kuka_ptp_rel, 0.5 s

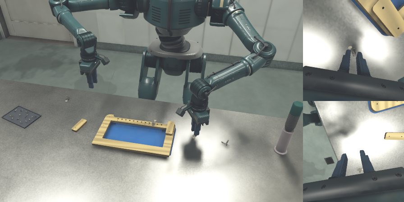R joints 84 70 -97 119 -98 80 -40, 381 -300 121, 0 0 -100, 100 0 0, 33. L joints 68 36 -87 86 73 -79 -9, 492 181 31, 0 0 -100, -87 -50 0, 16. Torso joints 384. Base. Camera 1362 201 832, -77 -18 -61, -23 97 0

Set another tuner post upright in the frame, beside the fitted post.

L: PTP_REL {A1 -0.81, A2 -0.34, A3 -0.22, A4 -0.80, A5 -0.56, A6 0.85, A7 -0.25}
